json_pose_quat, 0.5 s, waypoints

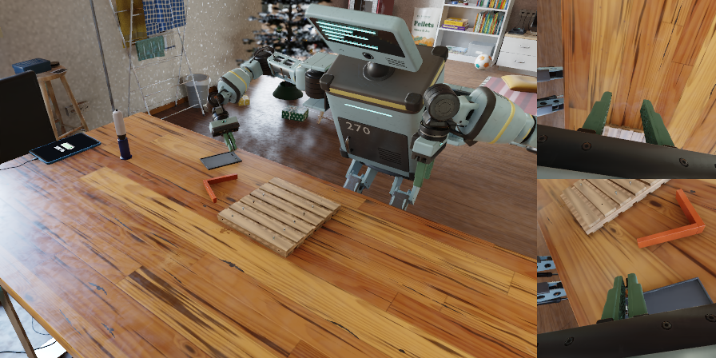R 326 -475 72, 33 71 -62, 88 -47 -7, 6. L 432 279 267, -1 0 -100, 100 -4 -1, 41. Base. Camera 1392 498 818, -68 -51 -53, -60 80 1
{"right": {"position": [0.326, -0.475, 0.072], "rotation": [0.251, -0.780, -0.451, -0.353], "gripper": 0.006}, "left": {"position": [0.432, 0.279, 0.267], "rotation": [0.000, -0.721, -0.693, 0.004], "gripper": 0.041}, "base": [0.000, 0.000, 0.000]}

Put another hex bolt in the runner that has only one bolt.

{"right": {"position": [0.358, -0.391, 0.076], "rotation": [0.257, -0.899, -0.331, -0.127], "gripper": 0.000}, "left": {"rotation": [0.000, -0.720, -0.694, 0.003]}}
